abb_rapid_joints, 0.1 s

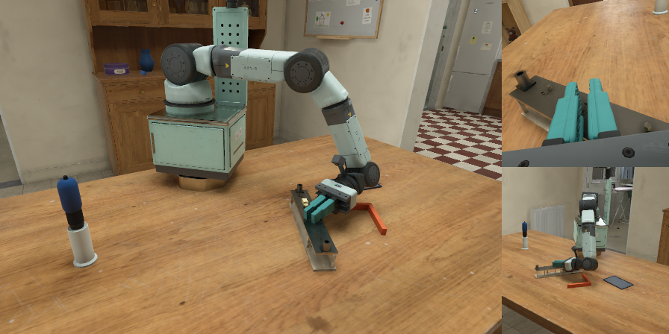R joints -79 84 6 71 -66 95 -21, 246 385 68, 81 -55 -19, -56 -83 0, 10. Camera 911 387 472, -89 -21 -40, -24 97 2
MoveAbsJ [-79.3,83.6,6.3,70.7,-66.1,95.3,-21.0], vmax, fine, tool0;
g_MoveTo 10.2;

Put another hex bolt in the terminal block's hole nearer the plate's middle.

MoveAbsJ [-79.3,82.7,6.3,71.4,-66.0,95.4,-21.1], vmax, fine, tool0;
